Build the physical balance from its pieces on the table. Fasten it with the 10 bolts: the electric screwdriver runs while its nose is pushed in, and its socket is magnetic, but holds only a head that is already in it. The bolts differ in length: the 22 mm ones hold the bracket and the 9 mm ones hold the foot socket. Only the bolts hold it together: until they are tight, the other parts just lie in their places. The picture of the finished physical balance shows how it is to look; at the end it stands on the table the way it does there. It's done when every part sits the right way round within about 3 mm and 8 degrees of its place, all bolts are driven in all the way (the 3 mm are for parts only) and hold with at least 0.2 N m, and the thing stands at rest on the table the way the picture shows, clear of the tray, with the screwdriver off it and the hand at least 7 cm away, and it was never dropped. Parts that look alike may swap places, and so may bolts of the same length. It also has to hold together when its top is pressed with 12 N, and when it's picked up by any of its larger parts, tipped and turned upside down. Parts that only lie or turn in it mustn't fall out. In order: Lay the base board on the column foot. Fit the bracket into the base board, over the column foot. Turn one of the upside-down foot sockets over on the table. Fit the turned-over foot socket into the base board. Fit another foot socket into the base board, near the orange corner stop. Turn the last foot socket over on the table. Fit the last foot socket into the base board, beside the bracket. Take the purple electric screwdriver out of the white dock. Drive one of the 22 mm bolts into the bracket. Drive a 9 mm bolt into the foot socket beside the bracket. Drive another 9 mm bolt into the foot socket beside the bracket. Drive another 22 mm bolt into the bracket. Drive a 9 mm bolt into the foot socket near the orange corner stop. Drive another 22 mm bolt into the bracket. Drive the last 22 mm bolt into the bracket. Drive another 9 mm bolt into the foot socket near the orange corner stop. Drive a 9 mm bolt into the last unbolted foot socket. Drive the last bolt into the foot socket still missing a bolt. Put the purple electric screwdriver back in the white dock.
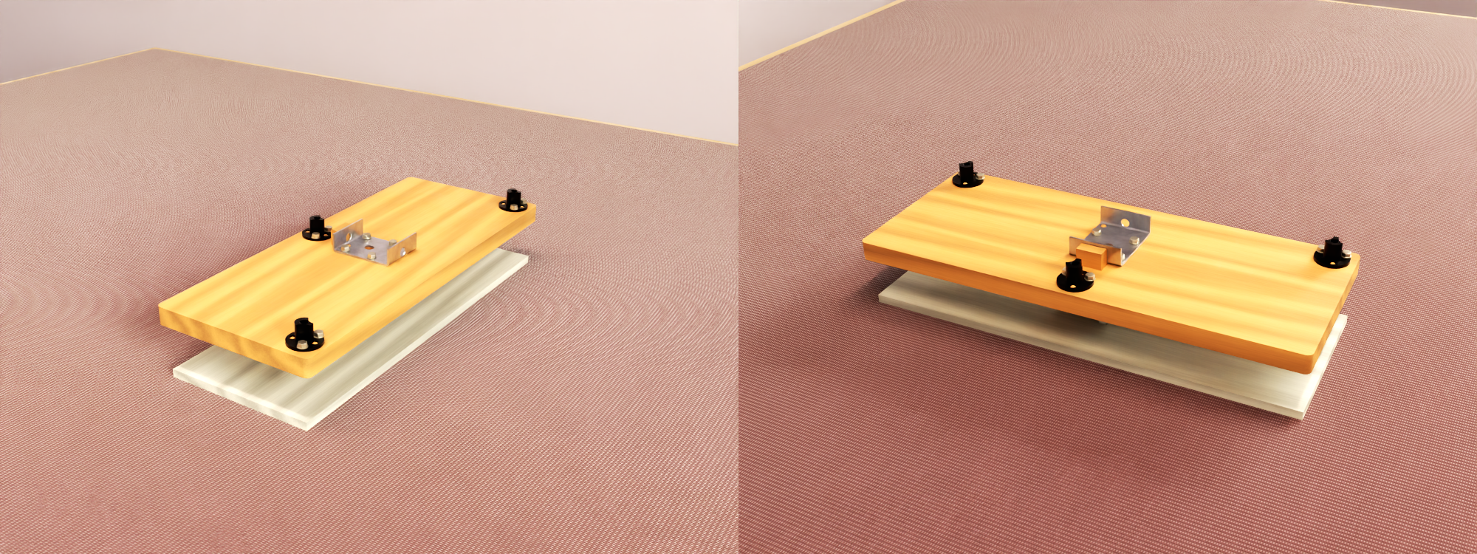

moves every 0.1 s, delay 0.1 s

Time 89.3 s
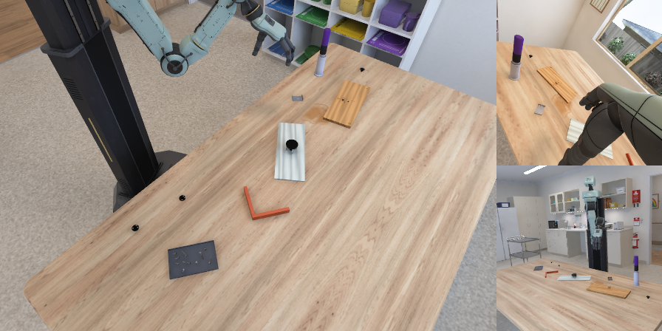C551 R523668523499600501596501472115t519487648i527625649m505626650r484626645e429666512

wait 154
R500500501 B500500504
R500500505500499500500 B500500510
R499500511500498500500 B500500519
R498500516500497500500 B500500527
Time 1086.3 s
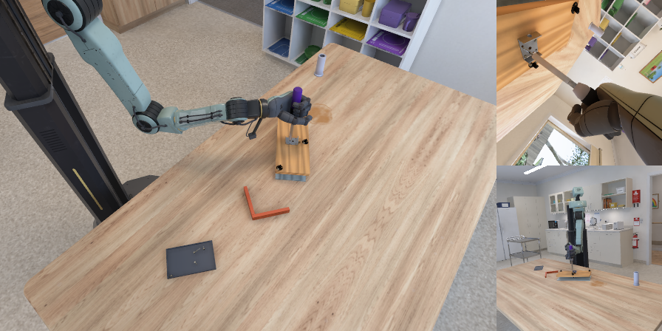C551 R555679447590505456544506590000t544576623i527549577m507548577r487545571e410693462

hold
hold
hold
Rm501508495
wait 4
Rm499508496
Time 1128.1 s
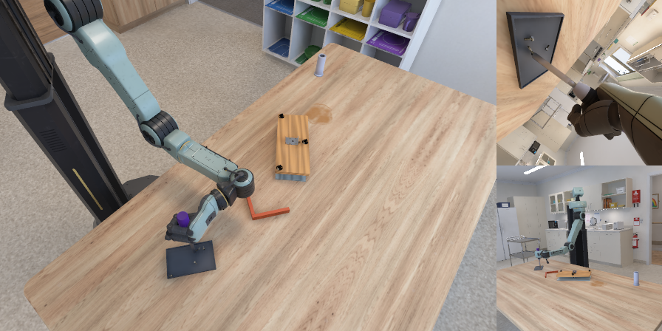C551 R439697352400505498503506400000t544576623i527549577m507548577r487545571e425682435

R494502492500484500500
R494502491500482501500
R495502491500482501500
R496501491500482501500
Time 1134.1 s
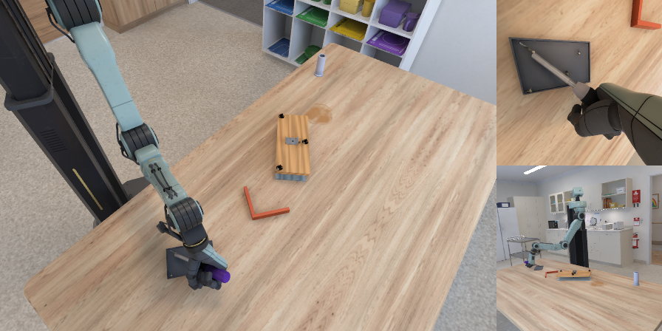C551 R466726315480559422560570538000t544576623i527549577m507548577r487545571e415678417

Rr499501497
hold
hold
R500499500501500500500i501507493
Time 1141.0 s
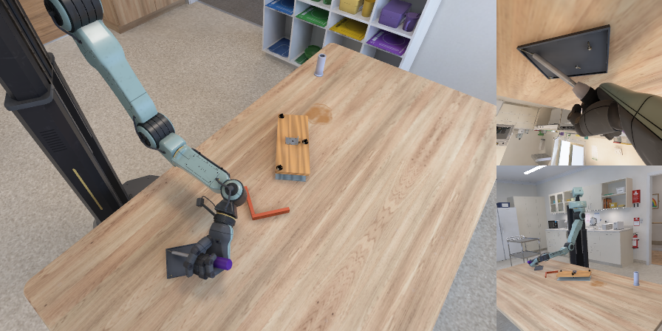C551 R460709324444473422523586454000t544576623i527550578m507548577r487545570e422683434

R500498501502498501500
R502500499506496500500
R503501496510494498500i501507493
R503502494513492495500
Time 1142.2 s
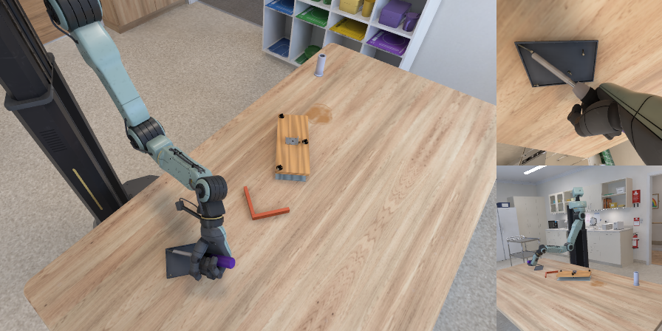C551 R466717320470527408547588510000t544576623i527549578m507548577r487545571e415685430

R505505499515492494500
R505506500516492493500
R505506500516493493500r500501498
R506505500516493494500m500506495
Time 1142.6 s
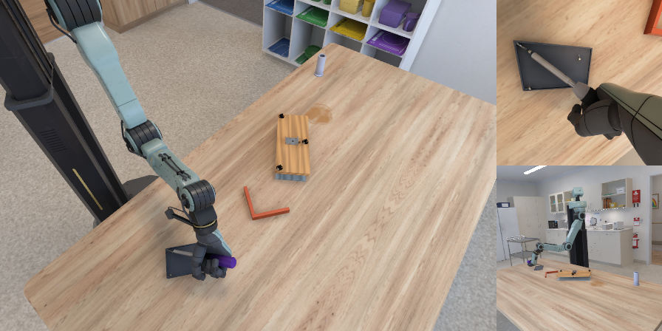C551 R470721320485548414552578535000t544576623i527549578m506549577r486545571e414682424

R506505501514493494500
R504503500509495496500i501507492
Rr501501497
Rm501506496
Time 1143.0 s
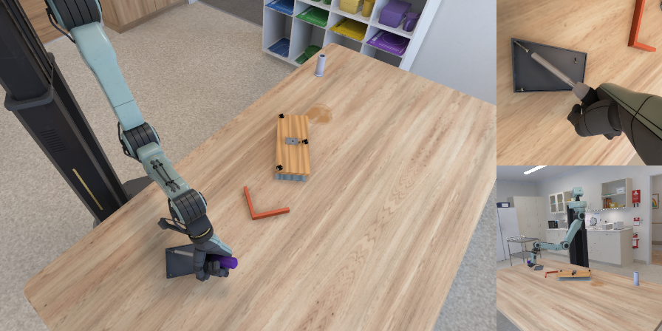C551 R472723321494560420553570548000t544576623i527549577m507548577r486545571e415680419

R499499501
hold
Rm500507496
Ri501507493
hold
hold
Rr499502498
hold
hold
Rm499507496
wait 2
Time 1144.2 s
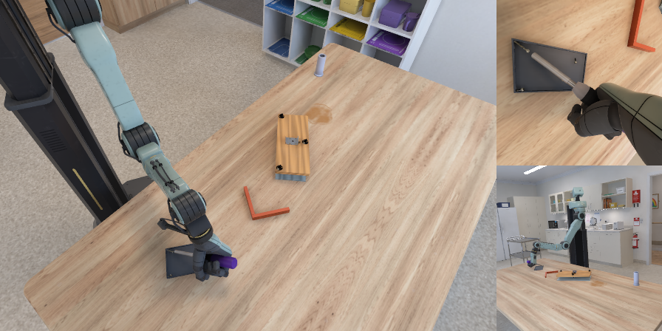C551 R472723321494560420553570548000t544576623i527549577m507548577r486545571e414680419

hold
hold
hold
hold
hold
Rm500507496r500502498
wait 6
Rm501506495
hold
hold
hold
Rm500507496r501501497
hold
hold
Ri500507493
Rm499507496r499502498
hold
hold
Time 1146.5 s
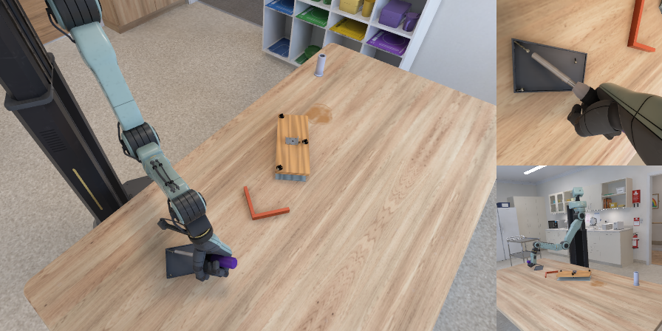C551 R472723321494560420553570548000t544576623i527549577m507548577r487545571e414680419

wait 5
R499501501
R499503502501499500500
R498504502i501507493
R498504501
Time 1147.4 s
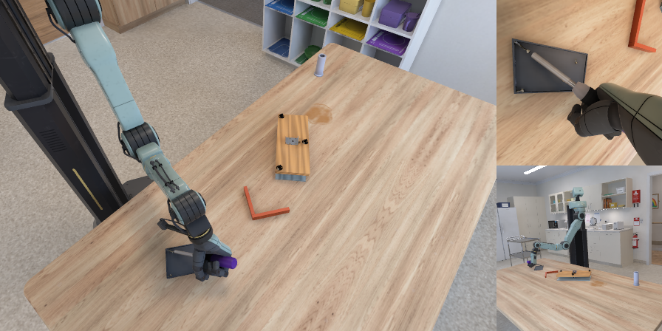C551 R472724321495560420552570549000t544576623i527549577m507548577r487545571e414680420

R498504501
R498504502501499500500m501507495
R498504502
R498503502
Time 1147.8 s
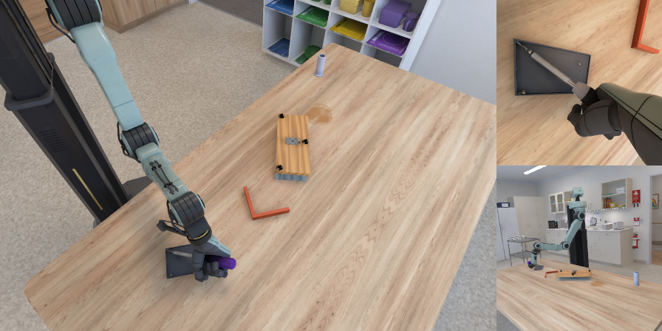C551 R471726322495560420552570550000t544576623i527549577m507548577r487545571e413681420

R497501502r500501497
R496501502
R495500501m500507496
R494499501497501500500
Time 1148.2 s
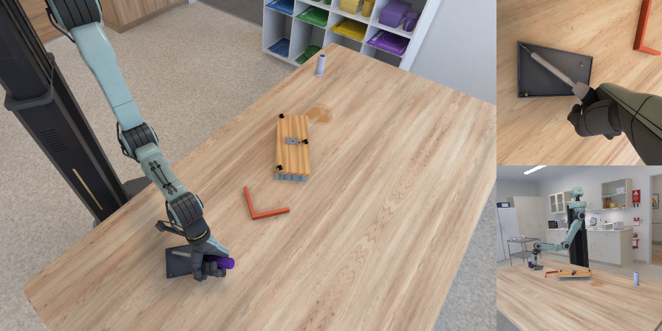C551 R470727322495561421552570550000t544576623i527549577m507548577r487545571e413681421

R494497500491504503500
R493495500487506505500
R493493500486507505500m499507496
R494493501485507506500
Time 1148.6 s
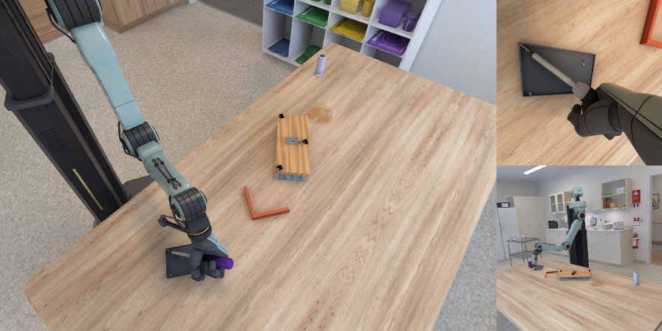C551 R467724321485549414551578536000t544576623i527549577m507548577r487545570e413684426

R494493501485507506500
R494493502485507506500
R494493502485507506500
R494493502485506506500
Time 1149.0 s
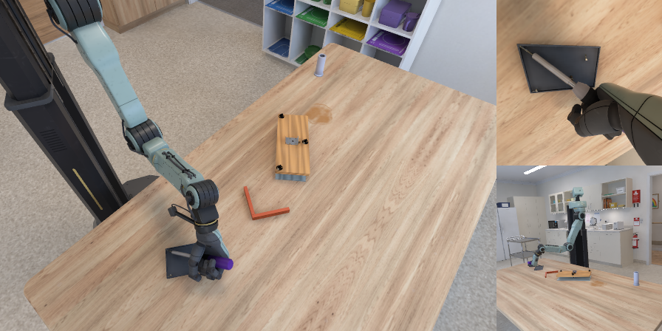C551 R465720320471528409547588512000t544576623i527549577m507548577r487545570e414686431

R494493503485506506500
R495494504485506506500m500507495
R495494505486507506500r500502498
R495494505486507507500
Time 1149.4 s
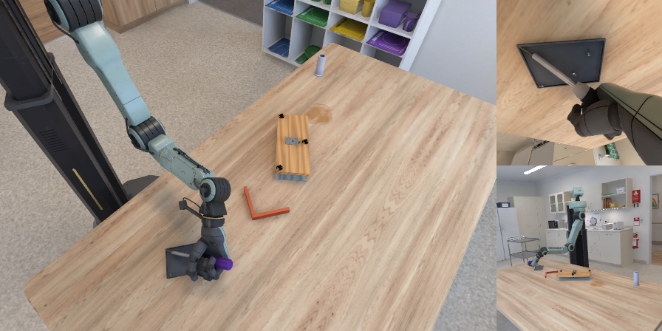C551 R463716321458505409539591487000t544576623i527549577m507548577r487545570e416686434

R496494505485506507500
R496494505485506507500
R496495506486506506500m501507496
R496495505488505505500
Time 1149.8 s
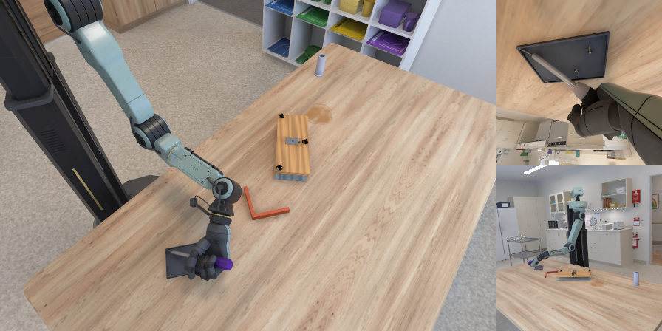C551 R461711323448482416527589463000t544576623i527549577m507548577r487545571e421684435

R496495504
R495494503i501507493
R494494503
R495496502
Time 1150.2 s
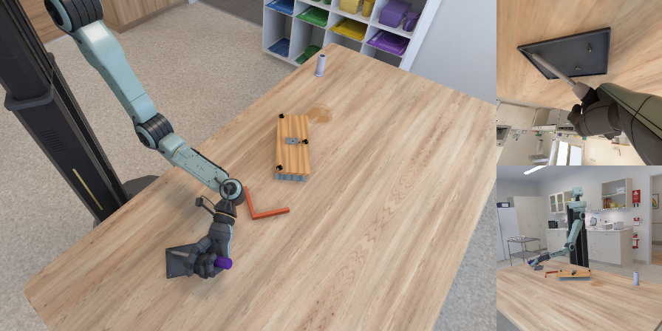C551 R460709324445474420524586455000t544576623i527549577m507548577r487545571e421684435

R498499502
R501501500502498501500m500507495
R503502497507495499500
R503503496511493497500m499507495
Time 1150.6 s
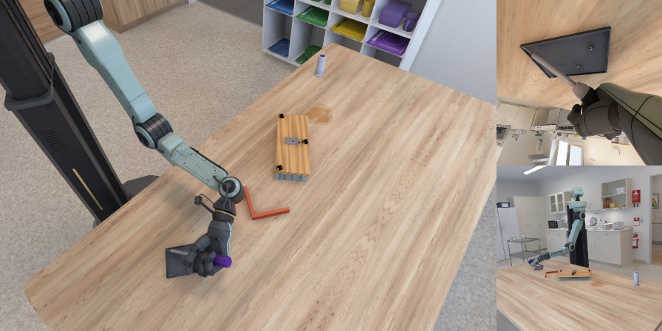C551 R461708324447475419524587458000t544576623i527549577m507548577r487545571e420685436

R504504496514492495500
R504505496515492494500
R503505495515492493500
R503506495515492493500
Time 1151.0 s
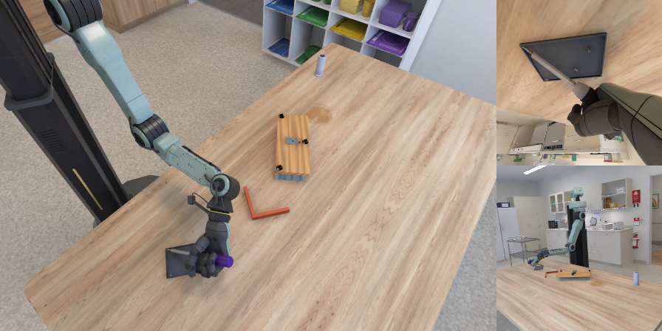C551 R463712322456497410535591479000t544576623i527549577m507548577r487545571e417686435

R504505496515492494500
R505505497515492494500m500507496
R505506498515492493500
R505506499515492493500
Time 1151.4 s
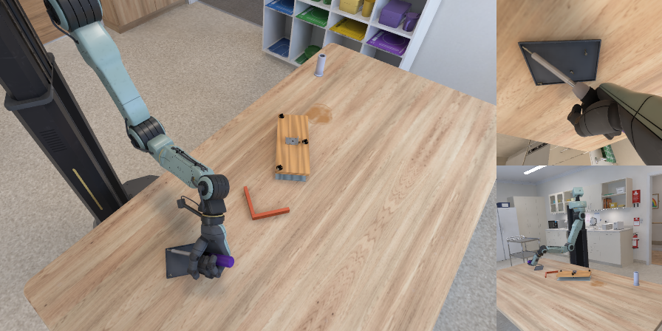C551 R465716321468520407544590504000t544576623i527549577m507548577r487545571e415686432

R505505499515492494500
R505504499516492494500
R505505499516492494500
R505506499515492494500
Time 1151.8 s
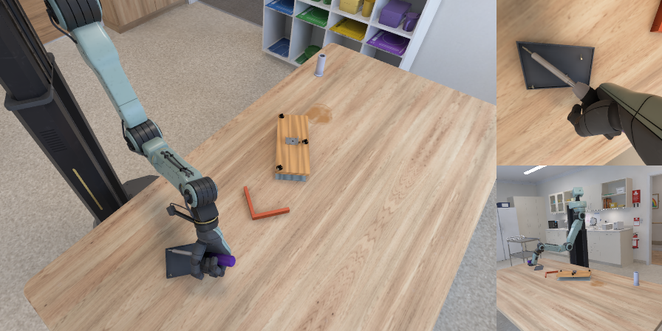C551 R469719321483543411550582530000t544576623i527549577m507548577r487545571e414683426

R505505500515493493500
R504504502513494495500
R502501501507497497500
R500500500503499499500
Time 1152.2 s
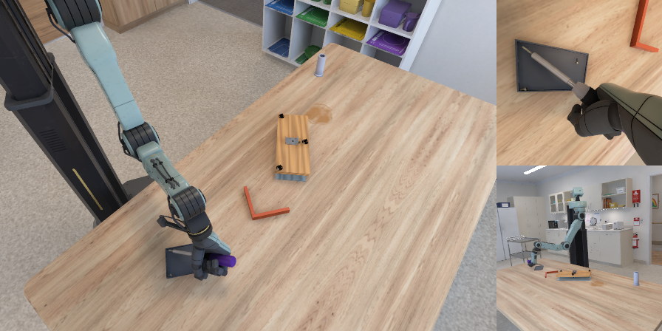C551 R471722321495559420552570549000t544576623i527549577m507548577r487545571e414680420

R500499500
hold
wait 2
Rm501507495r500501497
hold
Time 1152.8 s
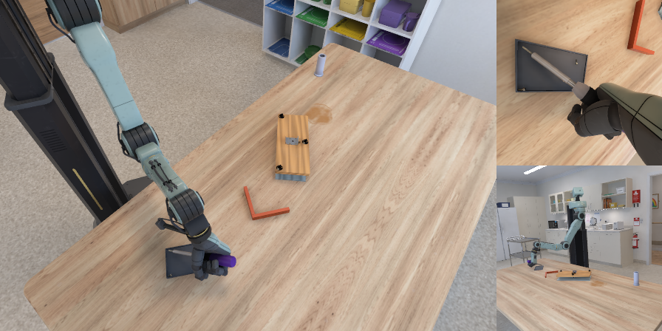C551 R471722321496560420552570550000t544576623i527549577m507548577r487545571e414680420

hold
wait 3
Rm499507496
Rr500502498
hold
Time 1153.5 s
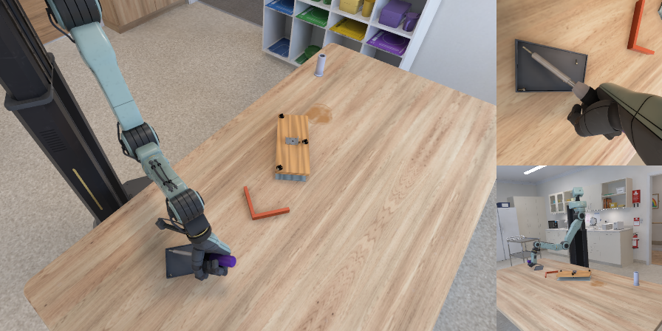C551 R471722321496560420552570550000t544576623i527549577m507548577r487545570e414680420

hold
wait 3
Ri500507493
hold
hold
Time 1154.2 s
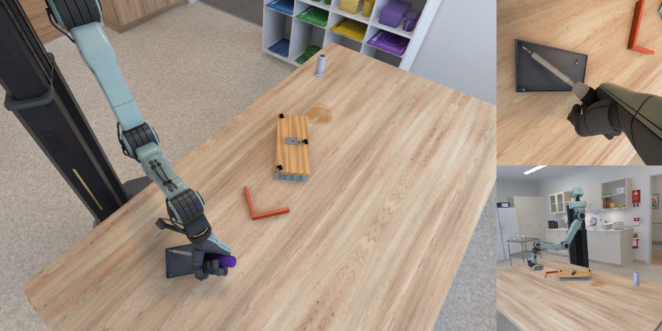C551 R471722321496560420552570550000t544576623i527549578m507548577r487545571e414680420

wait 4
Rr499501498
hold
Ri501507493m501507495
hold
hold
hold
Rr500502498
hold
Rm500507495
hold
Rr500502497
Rm499507496
hold
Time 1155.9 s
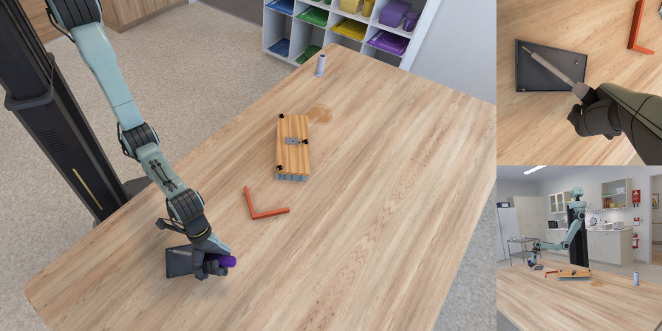C551 R471722321496560420552570550000t544576623i527549577m507548577r486545571e414680420

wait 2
R502496504r501501498
R508489512500499498500
R514484519500499495500
R518483524500498494500
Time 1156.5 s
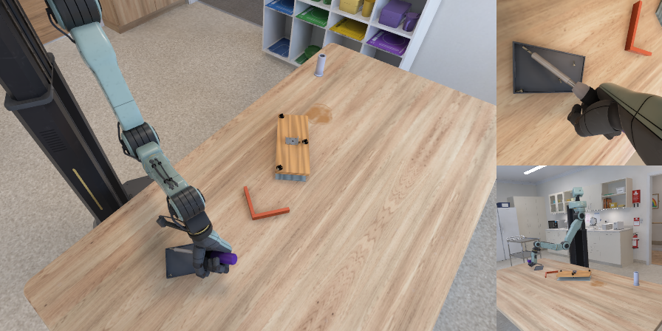C551 R474719325498560420553569550000t544576623i527549578m507548577r487545571e414682422

R521484527499497493500m500507495
R524484530499497492500i501507492r500502497
R526483534500497492500
R527482535499497492500r499502497
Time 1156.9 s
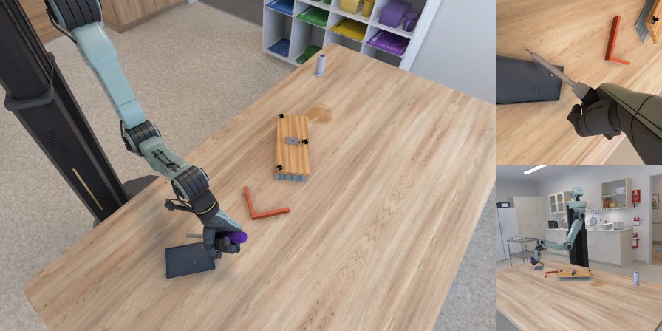C551 R484712337508558419558563551000t544576623i527549577m507548577r487545571e413685430

R526483535499497491500
R526484535499497491500
R526483534499497491500
R525484535499497491500
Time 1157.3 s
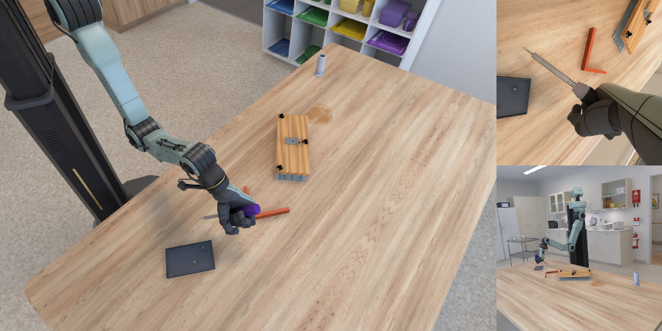C551 R496705353519555418564556552000t544576623i527549577m507548577r487545571e413689438

R525484536499496491500m501507496
R525484537499496492500
R526483537499496491500
R525483537500496491500m500507496
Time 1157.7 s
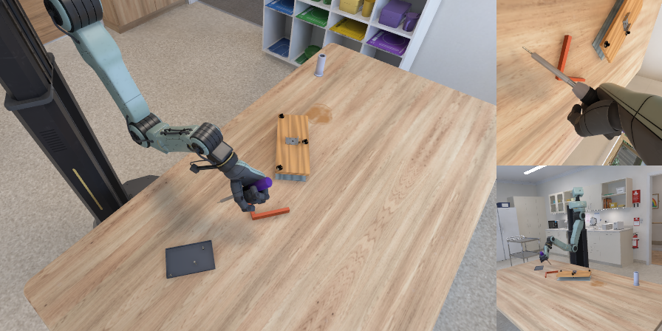C551 R508697369530549418568549554000t544576623i527549577m508548577r487545571e412691445

R525482536499497491500
R525482537499497491500
R524483538499496491500i500507493
R524482538499496491500
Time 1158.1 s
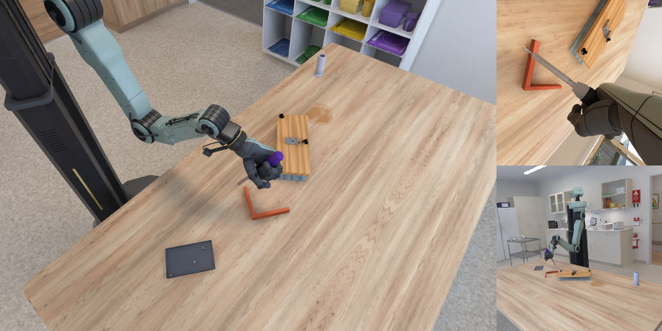C551 R519690386540543419572540557000t544576623i527549577m507548577r487545571e412692451

R523483537499496490500
R523484537499496490500
R522485537499496491500i501507493m499507496
R522485537499496491500r500501498
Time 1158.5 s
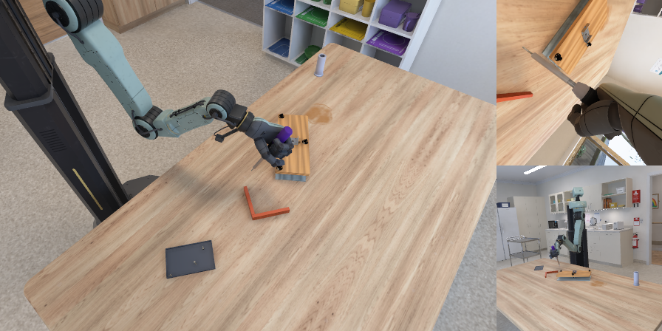C551 R530682402550535420574531560000t544576623i527549577m507548577r487545571e412693456

R522485538499496490500
R522485538499496490500
R522487539499496491500
R523489540498496490500r500502498
